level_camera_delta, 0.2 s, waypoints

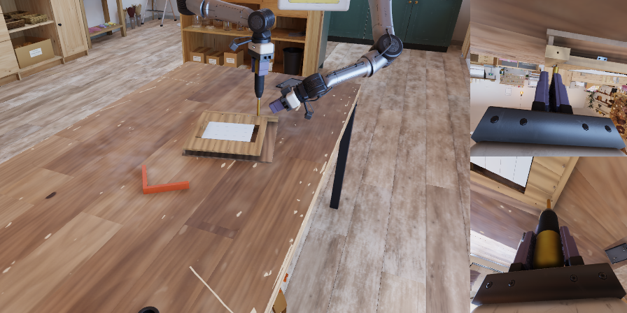R 89 434 1343, 0 100 0, -43 0 90, 36. L 149 581 1346, -81 56 18, -23 -1 -97, 6. Base. Camera 650, 0 51 86, 100 0 0

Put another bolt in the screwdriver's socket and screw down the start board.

R501504500499500500465 L498508500500500499502 B499500500
